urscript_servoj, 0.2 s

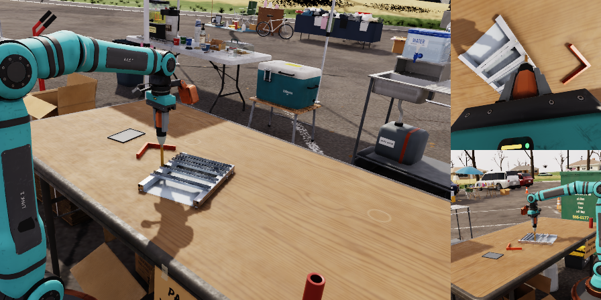R joints -14 -3 104 0 78 17, 612 139 190, 1 -2 -100, 4 100 -2, 34. Base. Camera -182 -840 659, 70 59 -40, 67 -74 8
servoj([-0.2526, -0.0506, 1.8133, -0.0058, 1.3700, 0.2957])
rq_move(176)
set_base([0.000, 0.000, 0.0000])

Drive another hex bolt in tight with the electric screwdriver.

servoj([-0.2510, -0.0488, 1.8175, -0.0012, 1.3679, 0.2932])
rq_move(200)
set_base([0.000, 0.000, -0.0001])
